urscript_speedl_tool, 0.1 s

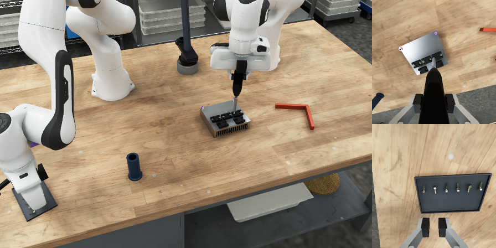R -453 849 622, 2 100 2, -56 -1 83, 13. L 184 695 1001, 0 100 -4, 100 0 -4, 34. Camera 917, 0 68 74, 100 0 0

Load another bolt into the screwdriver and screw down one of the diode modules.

speedl(in_tool([0.047, 0.019, 0.062, 0.02, 0.04, -0.33]), a=5) # right
rq_move(222) # right
speedl(in_tool([0.000, -0.001, 0.000, 0.00, 0.00, 0.00]), a=5) # left
rq_move(255) # left
